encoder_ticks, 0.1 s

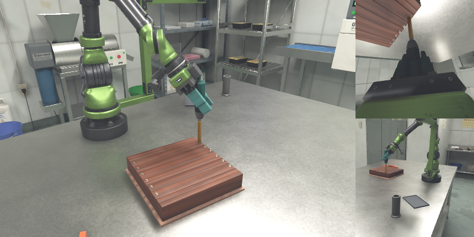R joints 10 0 25 132 46 23 -76, 373 158 171, 48 40 -78, -64 77 0, 33. Camera 847 -312 432, -72 56 -41, 62 78 -2
2160,2048,2329,3545,2570,2307,1184,33

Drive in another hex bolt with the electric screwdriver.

2160,2055,2329,3548,2589,2298,1166,0
